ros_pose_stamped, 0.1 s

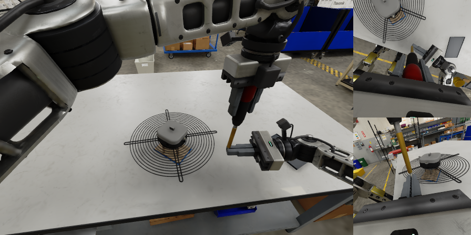R 415 -163 882, 5 99 -11, 100 -5 0, 2. L 416 -152 1039, 0 -1 -100, 26 -97 1, 35. Base. Head 0 40. Camera 125 0 1255, 77 0 -64, 0 -100 0
right_pose: {position: {x: 0.4151, y: -0.1631, z: 0.8821}, orientation: {x: -0.540, y: -0.512, z: -0.483, w: 0.461}}
right_gripper: {position: 0.0016}
left_pose: {position: {x: 0.4159, y: -0.1518, z: 1.0393}, orientation: {x: 0.992, y: 0.129, z: 0.001, w: 0.003}}
left_gripper: {position: 0.0346}
base: {forward: 0.0000, left: 0.0000, turn_left: 0.000}
head: {pan: 0.000, tilt: 0.697}

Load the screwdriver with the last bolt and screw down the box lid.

right_pose: {position: {x: 0.4141, y: -0.1619, z: 0.8840}, orientation: {x: -0.539, y: -0.511, z: -0.485, w: 0.462}}
right_gripper: {position: 0.0000}
left_pose: {position: {x: 0.4149, y: -0.1519, z: 1.0383}, orientation: {x: 0.963, y: 0.270, z: 0.002, w: 0.003}}
left_gripper: {position: 0.0247}
head: {pan: -0.002, tilt: 0.697}
